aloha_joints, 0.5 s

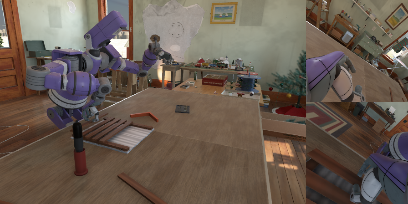R joints 119 76 -97 126 105 -99 -128, 311 -300 794, 12 0 -99, -99 2 -12, 11, tips 17 28 107, 18 64 108, 7 45 63, -10 43 56. L joints 82 57 -13 120 81 -68 93, 536 163 1092, 17 -92 -35, -94 -26 22, 23, tips 17 -21 106, 17 -73 107, 6 -44 74, -10 -40 66. Torso joints 302. Base. Camera 1027 -1138 1237, -38 88 -29, 92 40 2
[1.424, 1.002, -0.233, 2.093, 1.410, -1.182, 1.629, 0.24, 0.017, -0.021, 0.106, 0.017, -0.073, 0.107, 0.006, -0.044, 0.074, -0.010, -0.040, 0.066, 2.069, 1.322, -1.701, 2.195, 1.829, -1.727, -2.231, 0.12, 0.017, 0.028, 0.107, 0.018, 0.064, 0.108, 0.007, 0.045, 0.063, -0.010, 0.043, 0.056, 0.302, 0.000, 0.000, 0.000]

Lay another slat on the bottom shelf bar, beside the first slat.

[1.411, 1.005, -0.236, 2.094, 1.408, -1.171, 1.625, 0.24, 0.016, -0.021, 0.107, 0.017, -0.073, 0.107, 0.006, -0.043, 0.074, -0.010, -0.040, 0.065, 2.058, 1.290, -1.753, 2.171, 1.797, -1.686, -2.242, 0.00, 0.017, 0.033, 0.104, 0.019, 0.058, 0.105, 0.007, 0.045, 0.063, -0.010, 0.043, 0.056, 0.306, 0.000, 0.000, 0.000]
